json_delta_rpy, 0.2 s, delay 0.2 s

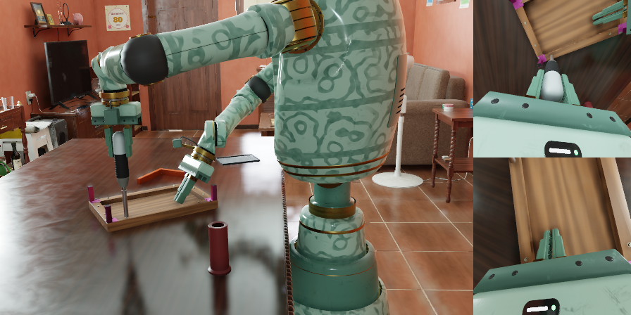R 409 110 26, 35 47 -81, 79 -61 0, 4. L 473 278 198, 1 -2 -100, -95 -30 0, 32. Base. Camera -226 1250 483, 36 -90 -26, -93 -37 -3

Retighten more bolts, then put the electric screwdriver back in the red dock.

{"right": {"grip": 0.06}, "left": {"position": {"x": -0.7, "y": 0.1, "z": -0.9}, "grip": 0.21}}
